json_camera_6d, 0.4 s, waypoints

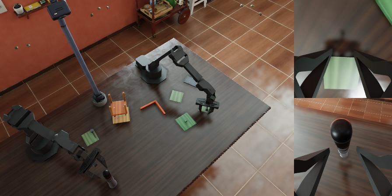R -232 380 1114, 57 69 44, -50 72 -48, 56. L 402 98 1508, 0 65 76, -96 -21 18, 43. Camera 1317, -3 -57 -82
{"right": {"position": [-0.232, 0.380, 1.114], "rotation": [0.649, -0.055, -0.759, -0.500, 0.721, -0.480], "gripper": 0.056}, "left": {"position": [0.402, 0.098, 1.508], "rotation": [-0.272, 0.728, -0.629, -0.962, -0.205, 0.179], "gripper": 0.043}}

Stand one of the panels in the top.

{"right": {"position": [-0.232, 0.380, 1.114], "rotation": [0.647, -0.054, -0.761, -0.502, 0.720, -0.478], "gripper": 0.056}, "left": {"position": [0.417, 0.062, 1.533], "rotation": [-0.303, 0.723, -0.621, -0.953, -0.229, 0.199], "gripper": 0.043}}
